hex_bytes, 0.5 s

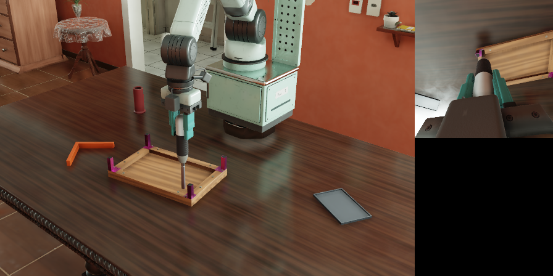R -70 588 1186, 0 100 1, -82 0 57, 32. Camera 815, 0 46 89, 100 0 0

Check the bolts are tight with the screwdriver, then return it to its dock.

8037D68C1800800800FFF
